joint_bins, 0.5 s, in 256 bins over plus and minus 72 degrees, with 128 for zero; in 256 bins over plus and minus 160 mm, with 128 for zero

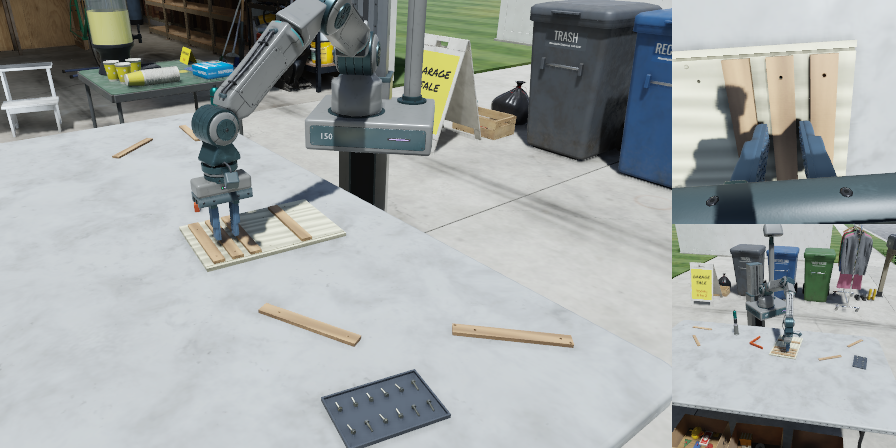R joints 1 62 -29 75 32 51 102, 656 -182 39, 0 0 -100, 65 -76 0, 27. Torso joints 514. Base. Camera 1607 221 556, -88 -16 -44, -18 98 0

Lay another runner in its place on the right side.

144 112 135 151 119 116 79 75 128 128 128 128
